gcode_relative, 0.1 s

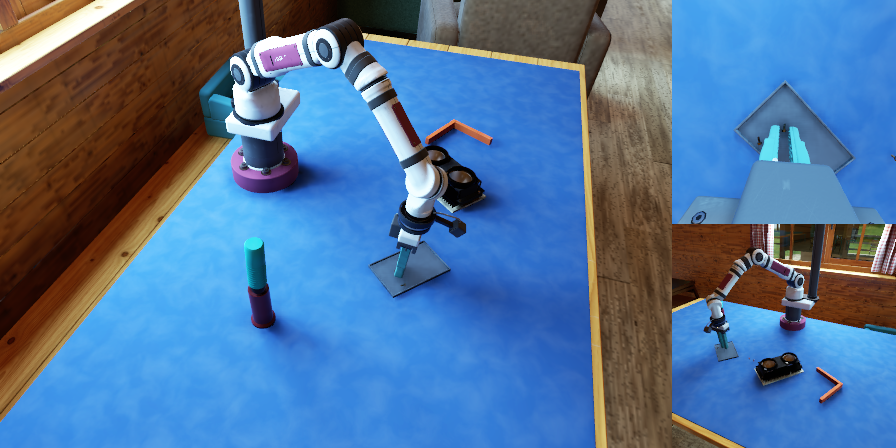R 409 -223 17, -9 0 -100, 1 100 0, 12. Camera 486 -901 814, -22 67 -71, 95 31 0

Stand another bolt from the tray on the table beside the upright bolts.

G91 G1 X0.2 Y-0.3 Z-1.3
